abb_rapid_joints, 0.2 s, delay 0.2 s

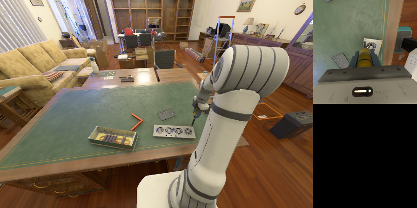R joints 26 16 115 0 49 -118, 465 -195 178, 1 1 -100, -100 -3 -1, 33. Torso joints 430. Base. Camera 7 140 709, 74 -9 -66, -12 -99 0
MoveAbsJ [25.8,15.6,115.2,0.2,49.3,-117.9], vmax, fine, tool0;
g_MoveTo 33.0;
Set_torso [430.0];
Set_base [0.0,0.0,0.0];

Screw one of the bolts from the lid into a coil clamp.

MoveAbsJ [26.0,15.7,115.4,0.1,48.9,-118.1], vmax, fine, tool0;
g_MoveTo 0.0;
Set_base [0.2,0.0,0.0];
